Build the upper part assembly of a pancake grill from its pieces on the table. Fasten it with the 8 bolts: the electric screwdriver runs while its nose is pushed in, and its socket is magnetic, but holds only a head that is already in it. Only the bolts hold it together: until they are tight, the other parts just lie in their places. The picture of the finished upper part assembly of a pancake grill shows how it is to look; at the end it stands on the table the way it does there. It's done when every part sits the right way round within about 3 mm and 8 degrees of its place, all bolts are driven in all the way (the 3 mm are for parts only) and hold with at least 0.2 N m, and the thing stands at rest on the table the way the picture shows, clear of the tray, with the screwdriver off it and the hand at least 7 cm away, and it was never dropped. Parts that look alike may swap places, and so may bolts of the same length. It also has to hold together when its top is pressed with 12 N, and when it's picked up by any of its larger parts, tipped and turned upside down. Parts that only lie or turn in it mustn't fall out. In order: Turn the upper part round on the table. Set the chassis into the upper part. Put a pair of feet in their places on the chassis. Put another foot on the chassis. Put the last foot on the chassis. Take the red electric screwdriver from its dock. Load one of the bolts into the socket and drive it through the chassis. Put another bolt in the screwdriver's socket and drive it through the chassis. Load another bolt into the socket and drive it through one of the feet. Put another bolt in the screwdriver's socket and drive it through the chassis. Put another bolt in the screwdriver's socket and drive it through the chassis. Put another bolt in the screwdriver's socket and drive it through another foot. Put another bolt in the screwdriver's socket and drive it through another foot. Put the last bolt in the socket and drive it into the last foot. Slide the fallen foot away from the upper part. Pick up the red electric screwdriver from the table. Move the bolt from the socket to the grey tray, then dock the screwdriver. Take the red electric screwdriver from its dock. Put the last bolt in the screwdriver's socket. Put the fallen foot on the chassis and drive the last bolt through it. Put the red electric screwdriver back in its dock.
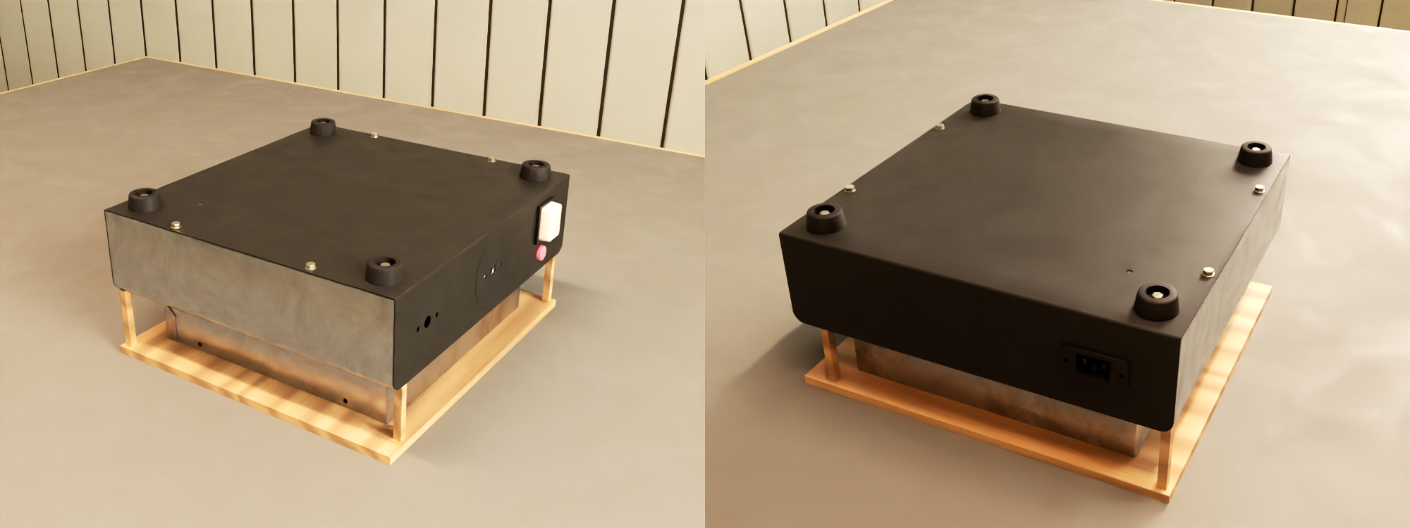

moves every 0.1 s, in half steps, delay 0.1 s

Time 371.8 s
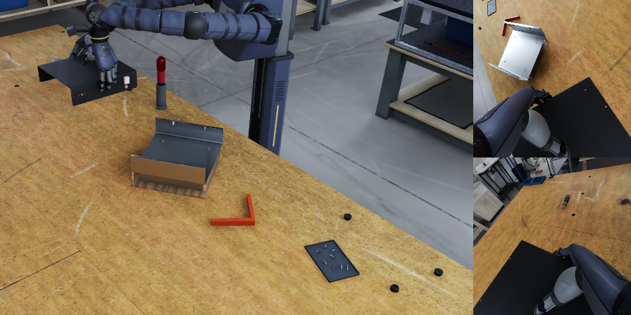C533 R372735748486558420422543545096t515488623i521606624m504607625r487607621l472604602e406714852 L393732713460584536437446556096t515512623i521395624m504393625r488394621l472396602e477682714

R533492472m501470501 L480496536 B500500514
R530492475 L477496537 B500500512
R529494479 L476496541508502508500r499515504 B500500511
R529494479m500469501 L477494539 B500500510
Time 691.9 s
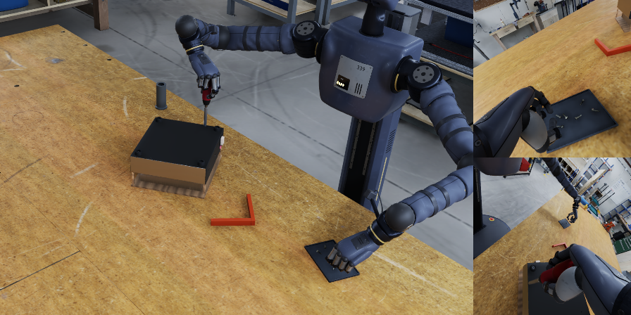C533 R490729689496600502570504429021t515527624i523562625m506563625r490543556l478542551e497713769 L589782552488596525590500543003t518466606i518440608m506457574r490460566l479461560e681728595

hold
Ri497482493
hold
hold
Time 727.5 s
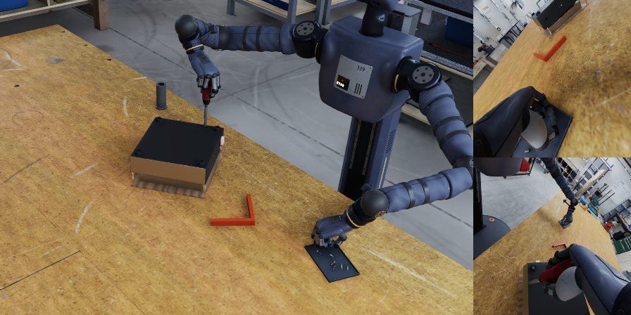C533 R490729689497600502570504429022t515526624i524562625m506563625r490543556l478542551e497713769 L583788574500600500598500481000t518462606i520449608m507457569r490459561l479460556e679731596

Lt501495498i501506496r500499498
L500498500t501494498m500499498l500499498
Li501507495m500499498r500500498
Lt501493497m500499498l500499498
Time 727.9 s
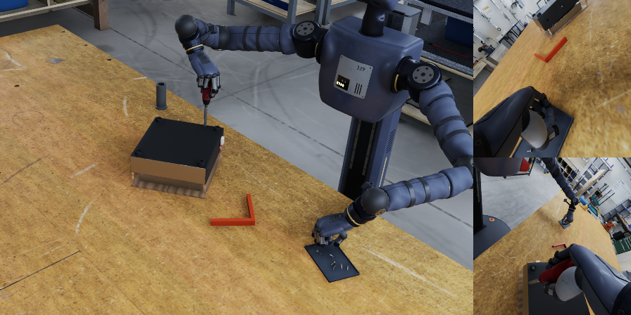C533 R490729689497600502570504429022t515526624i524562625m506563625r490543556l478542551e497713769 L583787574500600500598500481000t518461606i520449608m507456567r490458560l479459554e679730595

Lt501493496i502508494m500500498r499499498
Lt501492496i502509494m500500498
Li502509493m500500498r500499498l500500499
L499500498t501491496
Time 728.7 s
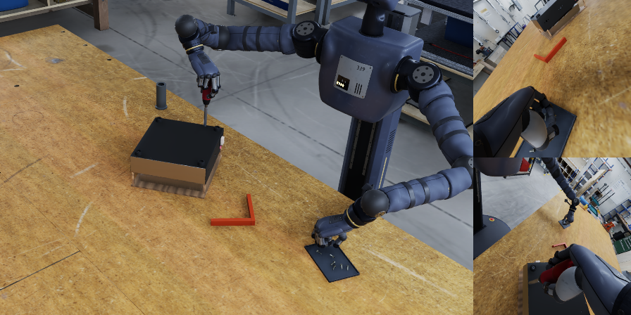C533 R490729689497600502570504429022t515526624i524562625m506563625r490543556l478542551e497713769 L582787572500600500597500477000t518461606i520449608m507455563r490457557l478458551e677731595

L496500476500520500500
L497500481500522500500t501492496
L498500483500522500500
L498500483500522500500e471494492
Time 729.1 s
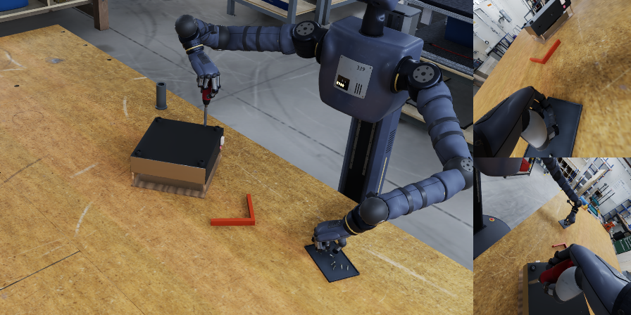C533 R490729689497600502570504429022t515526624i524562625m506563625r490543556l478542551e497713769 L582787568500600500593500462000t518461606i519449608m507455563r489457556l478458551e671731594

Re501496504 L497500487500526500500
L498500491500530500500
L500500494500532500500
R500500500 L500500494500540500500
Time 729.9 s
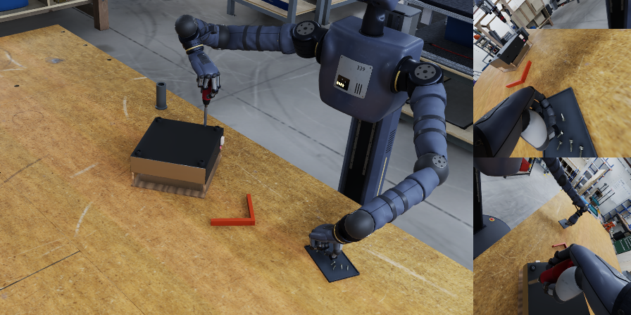C533 R490729689497600502570504429022t515526624i524562625m506563625r490543556l478542551e497713769 L581787564500600500550500413000t518461606i519449608m507455563r489457556l478458551e650729592

L500502500499552498500
L501504498499534498500
L501504498501526498500
L500504500501522498500
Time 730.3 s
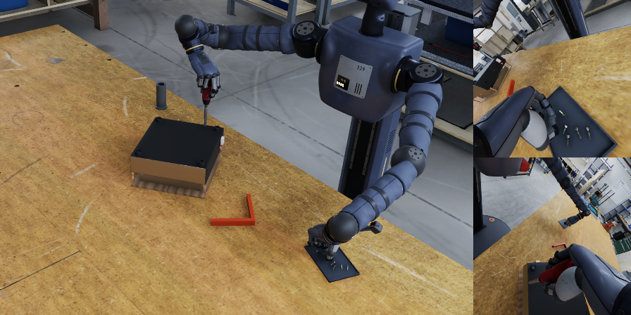C533 R490729689497600502570504429022t515526624i524562625m506563625r490543556l478542551e497713769 L581787564500600500516500401000t518461606i519449608m507455563r489457556l478458551e633725595

L499506502498516499500
L500508500498510499500i502510492
Ri498489497 L502510499500506500500
L500506500
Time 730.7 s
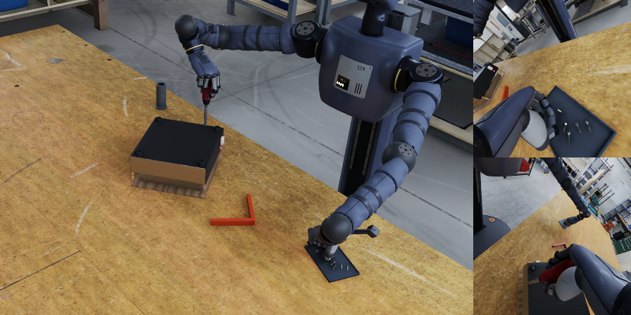C533 R490729689497600502570504429022t515526624i524562625m506563625r490543556l478542551e497713769 L581789564500600500506500400000t518461606i519449608m507455563r489457556l478458551e627724597

Lt500492496
L500502500t500495497i501507495
Lt500499499i500502499
Rt502523493 Lt500501500i500499500
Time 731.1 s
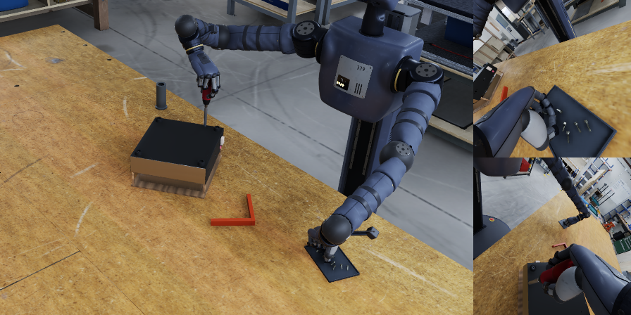C533 R490729689497600502570504429022t515526624i524562625m506563625r490543556l478542551e497713769 L581790564500600500505500400000t518461606i520449608m507455563r489457556l478458551e626724597

Lt500503500i500497500
Lt500504500i500496500
Lt500505500i499492500m500501503r500502502l500501502
Lt500502500m500500506r500501503l500501503
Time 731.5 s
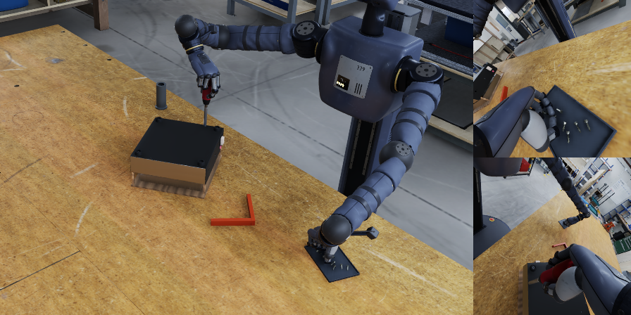C533 R490729689497600502570504429022t515526624i524562625m506563625r490543556l478542551e497713769 L581790564500600500505500400000t518464606i520446608m507455563r489457556l478458551e625724597

Li499496500m500500506r500502506l501502505
Li499499500m500500506r500500504l501501503
Lm500500505r500500504
L500498500500498500500m500501504r500500502l500500502
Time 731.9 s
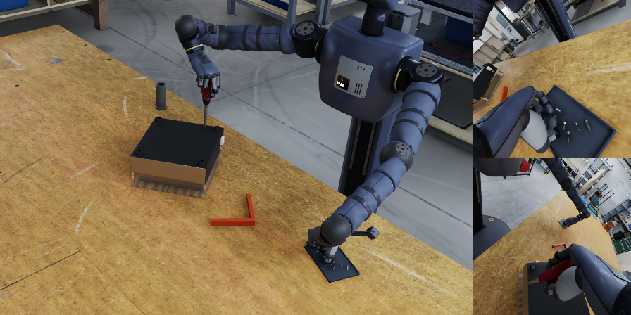C533 R490729689497600502570504429022t515526624i524562625m506563625r490543556l478542551e497713769 L581790564500600500505500400002t518465606i519440608m507456571r490458562l478460556e625724597

L500492500500494500500m500500502r500500502
L501484498500488500500m500500502r500500502
Ri498489496 L501476498500478500500l500500501
L501474498500468500500r500501501
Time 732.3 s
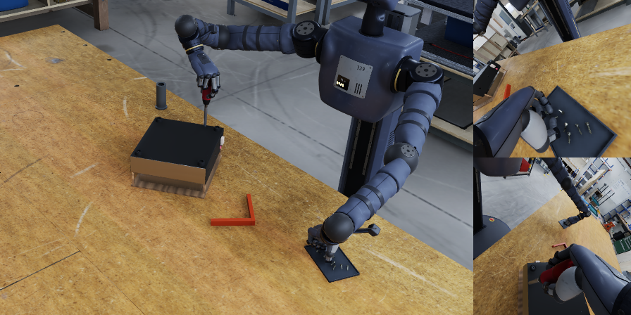C533 R490729689497600502570504429022t515526624i524562625m506563625r490543556l478542551e497713769 L581787564500600500512500401002t518465606i518440608m507456574r490458564l478460558e629724596

L500480500500462500500
L500486500500460500500r500501501l501501501e560506485
L500488500500462500500
L502490501501456502500
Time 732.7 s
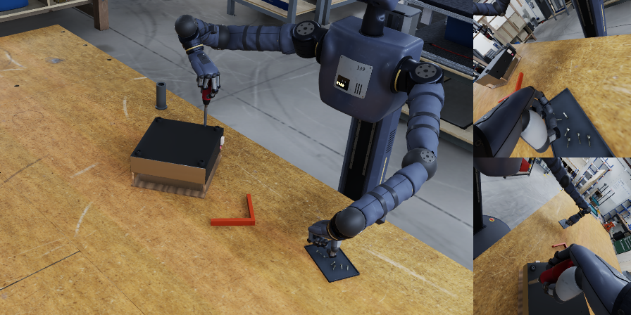C533 R490729689497600502570504429022t515526624i524562625m506563625r490543556l478542551e497713769 L581783564501600500538500408002t518465606i518440608m507456574r490459566l478461559e641725593

L501496502499432502500
L502498501500410500500e610516499
L502498501500400500500
Rt503523493 L500498500501400502500
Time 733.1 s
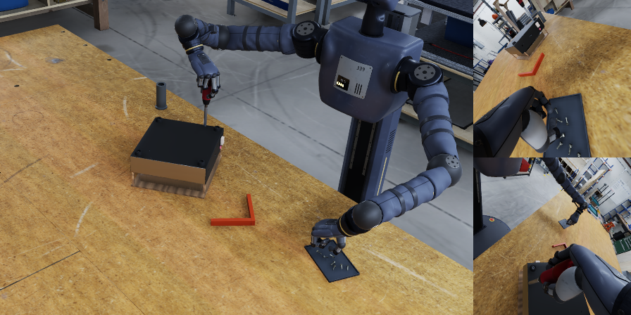C533 R490729689497600502570504429022t515526624i524562625m506563625r490543556l478542551e497713769 L581782564501600500580499440002t518465606i518440608m507456574r490460566l479461559e659728592

L500500500499404504500
L500500500499410502500
L499502502499416502500
L498502501499418502500e527520516
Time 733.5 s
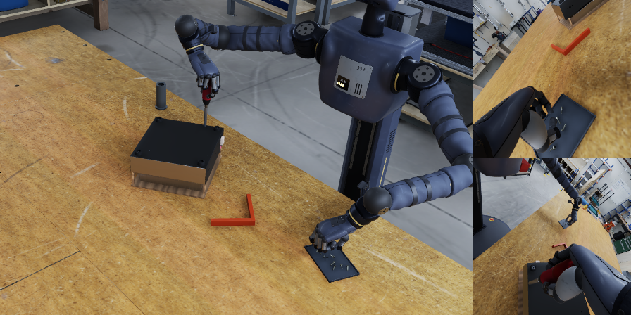C533 R490729689497600502570504429022t515526624i524562625m506563625r490543556l478542551e497713769 L581782564501600500600499505002t518465606i518440608m507456574r490460566l479461559e676728594

L497502503500416500500e507556527
L500500500500406500500e487574532
L501500498500410500500
L501500498500432500500
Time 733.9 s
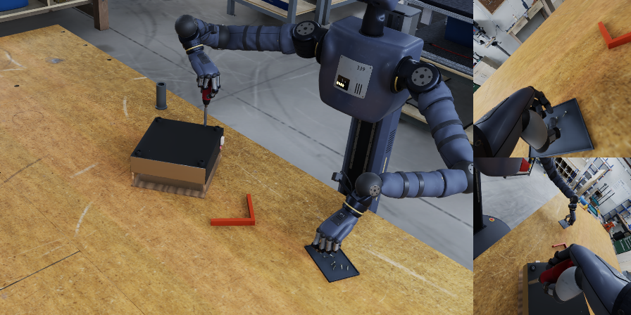C533 R490729689497600502570504429022t515526624i524562625m506563625r490543556l478542551e497713769 L581782565500600500577500564002t518465606i518440608m507456574r490460566l479461559e679737598

L501500498500456500500
L502502499500466500500
L502500501500468500500
L499500502500468500500
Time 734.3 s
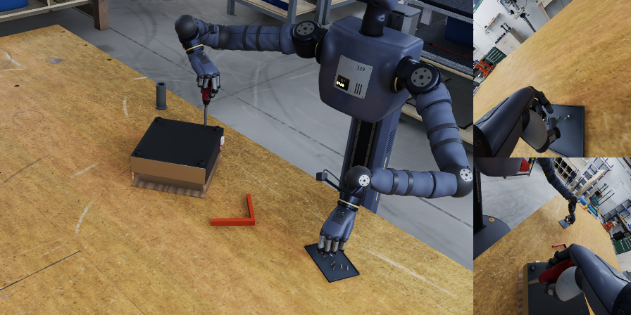C533 R490729689497600502570504429022t515526624i524562625m506563625r490543556l478542551e497713769 L581782564499600500551500586002t518465606i518440608m507456574r490460566l479461559e674742600

L502500501500468500500
L504502499501468502500
L508502500503468505500
L508502502502470507500
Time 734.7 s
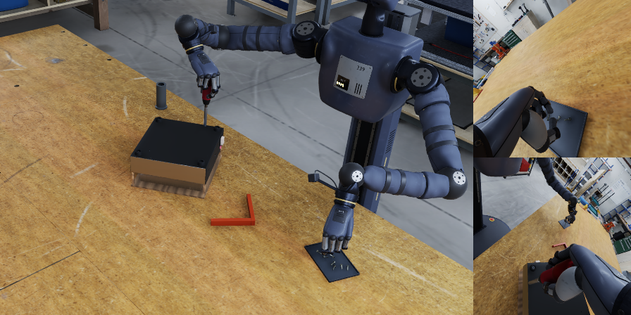C533 R490729689497600502570504429022t515526624i524562625m506563625r490543556l478542551e497713769 L582782564497600501529500596002t518465606i518440608m507456574r490460566l479461559e670745601

L508500502500472508500
L510500501501478511500
L513500499501482513500
L515502500501484513500
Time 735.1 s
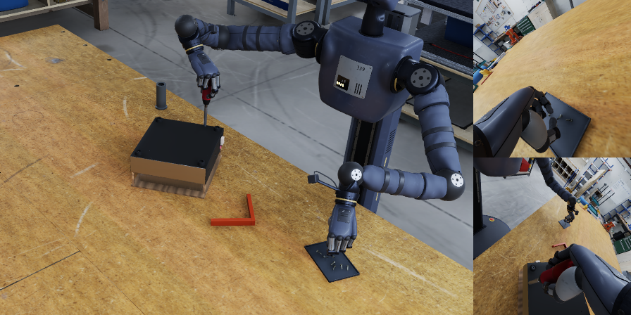C533 R490729689497600502570504429022t515526624i524562625m506563625r490543556l478542551e497713769 L583783565490599501511501599002t518465606i518440608m507456574r490460566l479461559e670748603

L516502500503486513500
L521502500502486517500
L521500500501486519500
L516500500500488515500
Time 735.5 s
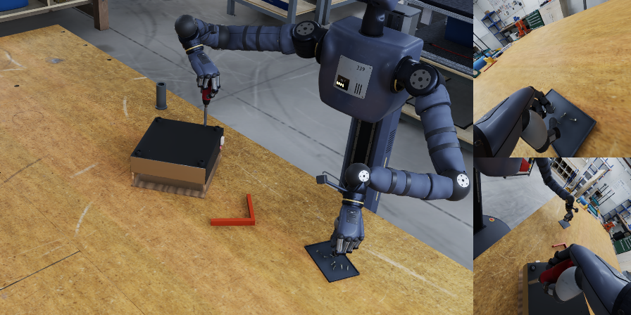C533 R490729689497600502570504429022t515526624i524562625m506563625r490543556l478542551e497713769 L587783565478598500499500600002t518465606i518440608m507456574r490460566l479461559e675749606

L508500500500494508500
L502502501501498504500
hold
L500500500
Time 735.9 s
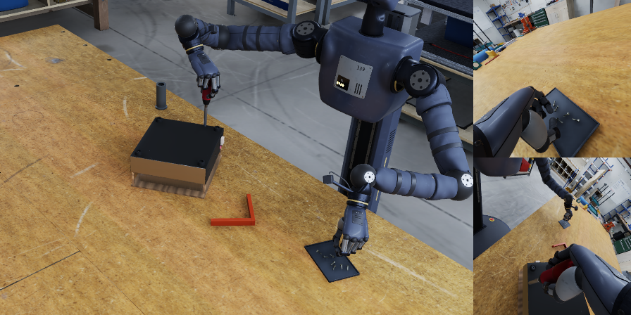C533 R490729689497600502570504429022t515526624i524562625m506563625r490543556l478542551e497713769 L588783565472596499495500600002t518465606i518440608m507456574r490460566l479461559e679750607

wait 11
Rm501492497
hold
hold
hold
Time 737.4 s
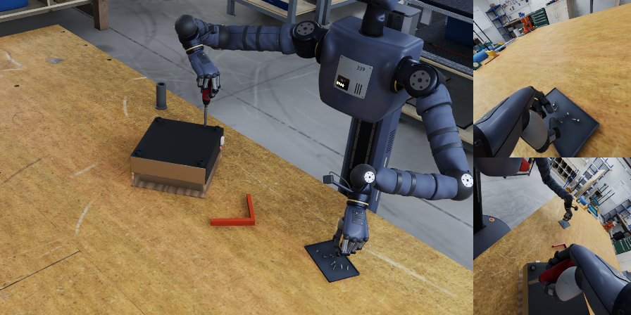C533 R490729689497600502570504429022t515526624i524562625m507563625r490543556l478542551e497713769 L588783565472596499495500600002t518465606i518440608m507456574r490460566l479461559e679750607

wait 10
Rt503523493
hold
hold
Rm499492497
hold
hold
hold
hold
hold
hold
Rt504523493
hold
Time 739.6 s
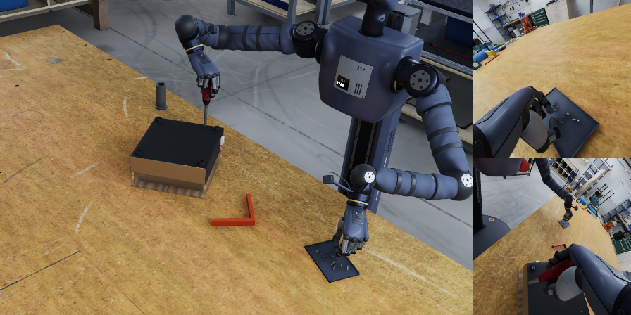C533 R490729689497600502570504429022t515526624i524562625m506563625r490543556l478542551e497713769 L588783565472596499495500600002t518465606i518440608m507456574r490460566l479461559e679750607

hold
Rt503523493
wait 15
L498502499
L494504498
L488510499
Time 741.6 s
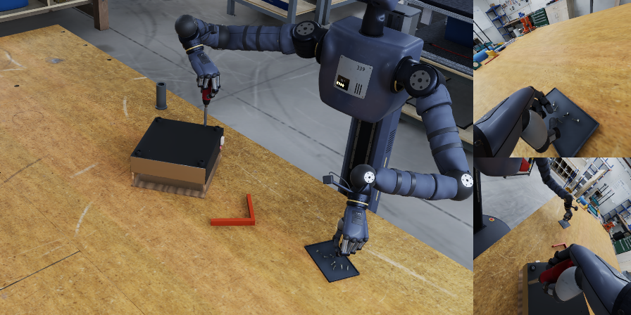C533 R490729689497600502570504429022t515526624i524562625m506563625r490543556l478542551e497713769 L588783565473596499495500600002t518465606i518440608m507456574r490460566l479461559e679750607

L482516497
L480520497500502500500
L480522497
L484520498
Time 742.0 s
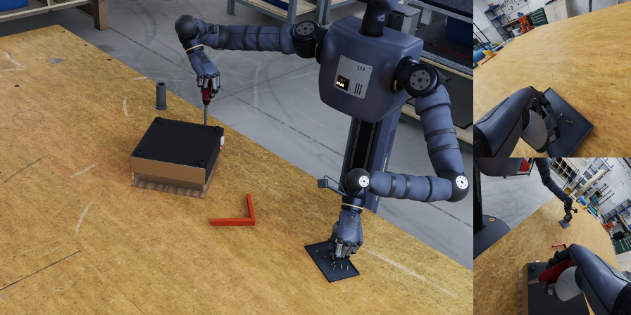C533 R490729689497600502570504429022t515526624i524562625m506563625r490543556l478542551e497713769 L584787564473596499496499600002t518465606i518440608m507456574r490460566l479461559e675752608

L490516497
L494512498
L498510499
L500506500
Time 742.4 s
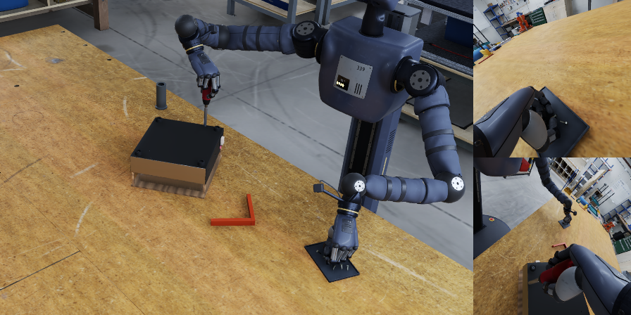C533 R490729689497600502570504429022t515526624i524562625m506563625r490543556l478542551e497713769 L582790564473596499496500600002t518465606i518440608m507456574r490460566l479461559e673753608

L502506501
Lt499500500
hold
Lt499501501
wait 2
Lt499501501
hold
Li499499501
Rt502523493 L502506501
hold
Lt499497501i500504501
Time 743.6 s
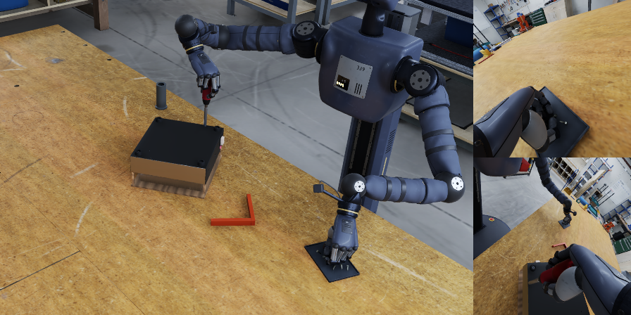C533 R490729689497600502570504429022t515526624i524562625m506563625r490543556l478542551e497713769 L582790563472596499496500600002t518465606i518441608m507456574r490460566l479461559e673754609

Lt500496501
Li501505500
Lt500498500i501505500
Rt503523493 Lt500499500i501505500
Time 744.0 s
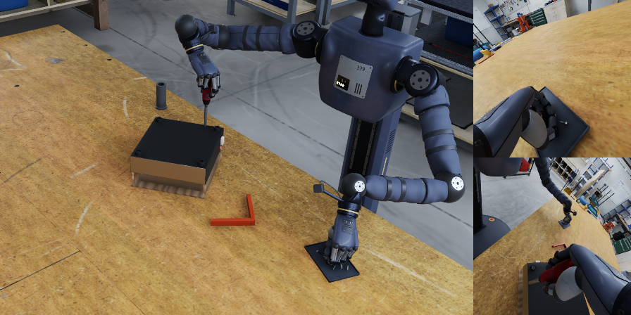C533 R490729689497600502570504429022t515526624i524562625m506563625r490543556l478542551e497713769 L582790563472596499496500600000t518462606i519444608m507456574r490460566l479461559e673754609

hold
Li499500500
Lt500499499i500502499m500500499
Lt501495497i501505497m500500497r500500497l500500498
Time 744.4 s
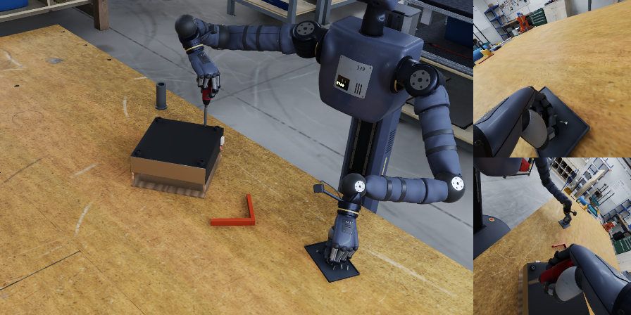C533 R490729689497600502570504429022t515526624i524562625m506563625r490543556l478542551e497713769 L582790563472596499496500600000t518461606i519448608m507456575r490460566l479461559e673754609

Lt501492495i502508495
Lm500500497l501500497
Lm500500497r500500497
L502502501i502508495m500500497l501499498
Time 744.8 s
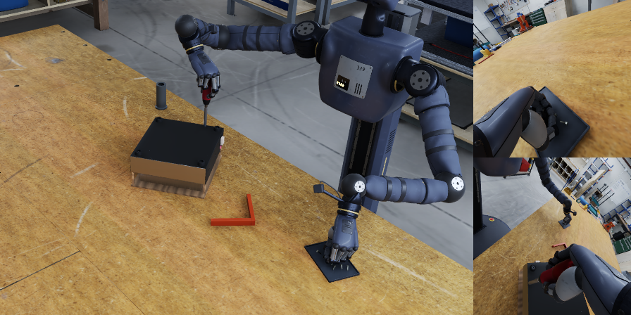C533 R490729689497600502570504429022t515526624i524562625m506563625r490543556l478542551e497713769 L582790563472596499496500600000t518461605i519448607m507456572r490460563l479461557e673754609

L502496501m500500497r500500497l500500498
L502490501m500500497r500500497l500500498
L500484500m500500497l500500498e501490490
L498482499m500500497r500499497l500499498
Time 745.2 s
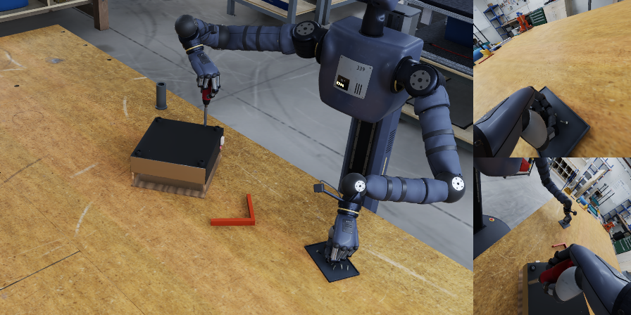C533 R490729689497600502570504429022t515526624i524562625m506563625r490543556l478542551e497713769 L582789564472596499496500600000t518461606i519448607m507456568r490460560l479461554e673753608

L500484500m500500497l500499498
L500490500500502500500r500499498
Lm500499498r500499498l500499499
hold
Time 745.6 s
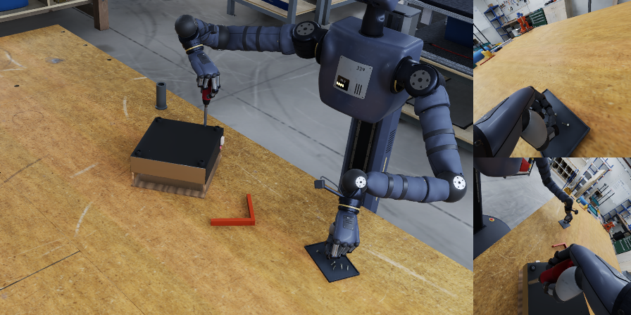C533 R490729689497600502570504429022t515526624i524562625m506563625r490543556l478542551e497713769 L582786563473596499496500600000t518461606i519448607m507456564r490459557l478460552e673752607

Lr500499499l500499499
Lr500498499
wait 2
Lt501491495i502509495
L497498503501500502500t501489494i502511493
R500496500 L495494505502502507500
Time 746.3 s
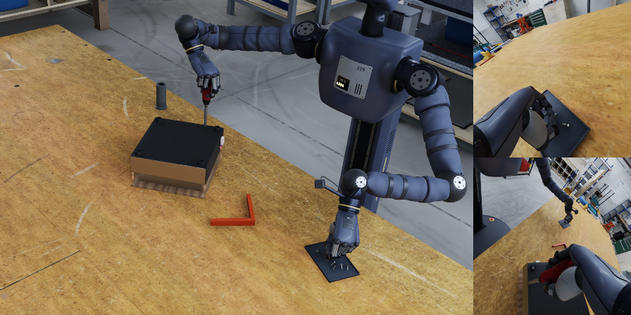C533 R490729689497600502570504429022t515526624i524562625m506563625r490543556l478542551e497713769 L582786563472596499497500600000t518461606i519448607m507455563r490457555l478458551e673752607

R500490500 L487490509505506512500
R502484499 L480486511507508519500
R502472499 L471482515510512525500
R502466499 L468478518510514530500
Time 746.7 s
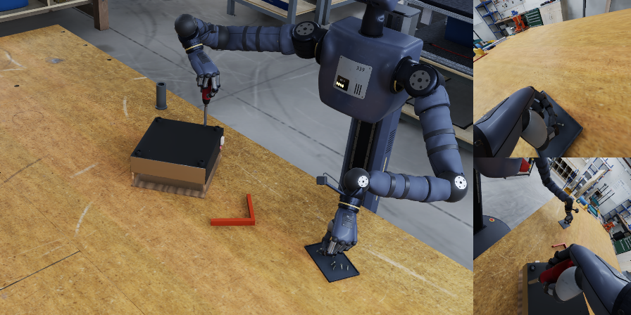C533 R490727689497600502570504429022t515526624i524562625m506564625r490543556l478542551e496713768 L579784565464593504501496600000t518461606i520448608m507455563r490457555l478458551e675752607

R507464491500502500500 L466474520512514532500
R510464478 L466476520511514534500
R517468459500506500500 L466476520511514534500
R525476440500508500500 L468478520514514533500
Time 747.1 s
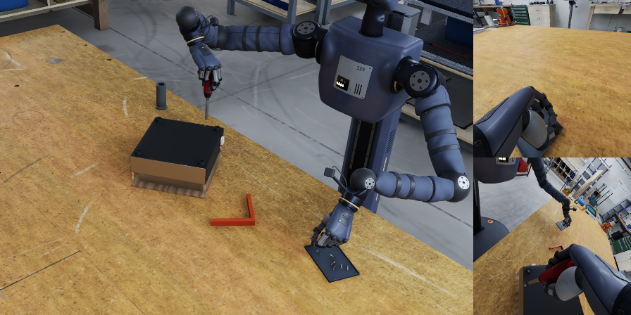C533 R491720687497600502569504428022t515526624i524562625m506564625r490543556l478542551e495711764 L571779570445582516513490599000t518461606i520448608m507455563r490457555l478458551e677753609

R531484424500510500500 L466478520514514533500
R534490414500512500500 L464480519512514532500
R538492409500512500500e493494426 L464478519511514534500
R542490406500512500500 L463478521511514534500
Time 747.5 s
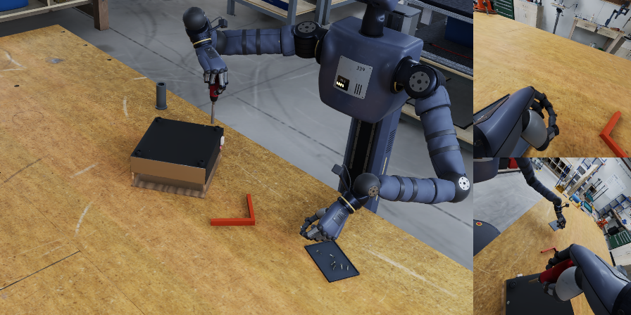C533 R497717672497600502564504423022t515526624i524562625m506564625r490543556l478542551e493712750 L562773575430565529526485595000t518461606i520449608m507455563r490457555l478458551e678755611

R542488406500512500500 L465478522512514532500e496500501
R542490408500512500500 L466478520512514532500
R540492407500512500500 L466476518512514532500
R538492407498512499500t503522493 L464478519512516532500
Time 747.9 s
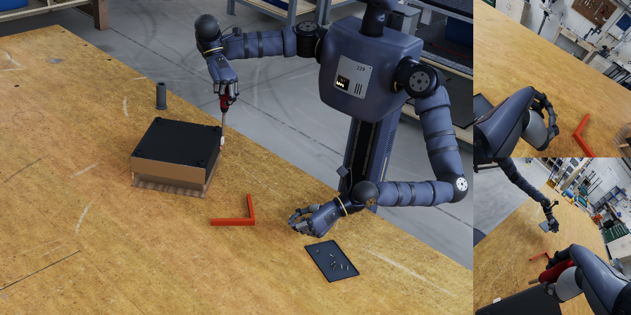C533 R506715651498600504557504418022t515526624i524562625m506564625r490543556l478542551e493709733 L554768579420543542539485591000t518461606i520449608m507455563r490457555l478458551e676756611

R536492406498512499500 L462478519511514534500
R538494409499512502500 L461478520514514533500
R539494409499512502500 L461478520514514533500
R541492412498512499500 L460476518512514532500
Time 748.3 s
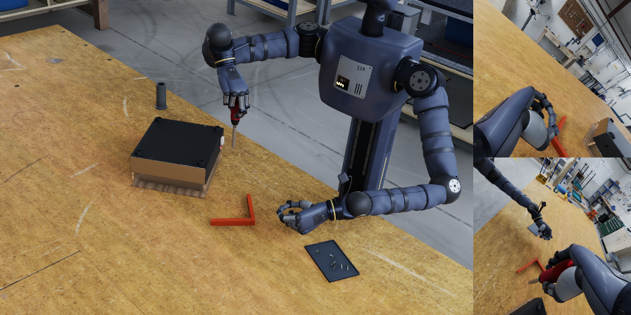C533 R514714631498600504549505413022t515526624i524562625m506564625r490543556l478542551e497707715 L546762584418519554552488584000t518461606i520449608m507455563r490457555l478458551e671758612

R540492414498512499500 L461478520512514532500
R538492413498512499500 L461478520510514532500
R539492411500512500500e544470431 L468482518509510527500
R539492411500512500500 L475484516508508523500
